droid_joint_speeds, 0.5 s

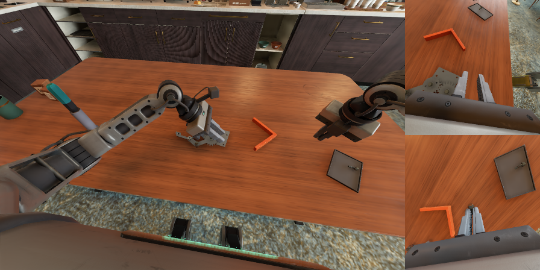R joints 85 71 -92 111 -106 77 83, 444 -344 890, 22 -7 -97, -65 -75 -9, 5. L joints 41 29 -48 109 -105 75 -32, 397 -11 890, 0 -70 -72, -100 0 0, 22. Torso joints 383. Base. Head 8 52. Camera 114 10 1249, 61 8 -79, 14 -99 0

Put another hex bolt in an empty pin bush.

[-0.04, -0.07, 0.03, 0.29, -0.10, -0.16, -0.68, 1.00, 0.01, -0.07, -0.02, -0.04, -0.03, -0.03, 0.01, 0.80, 0.000, 0.000, 0.000, 0.000, 0.00, 0.00]
